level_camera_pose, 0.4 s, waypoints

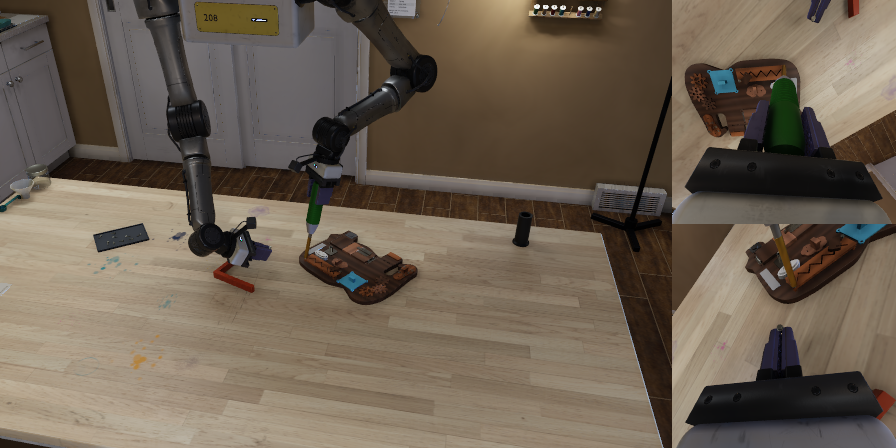R -199 967 1382, 80 48 35, 32 15 -94, 2. L -50 812 1422, -21 97 -12, -50 0 87, 37. Base. Camera 1780, 0 53 85, 100 0 0
R450742596580548535532515406002 L487703605479597488450500587037 B500500500

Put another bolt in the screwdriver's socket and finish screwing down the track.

R450742595580548535532515406000 L486702605480597489450500587000
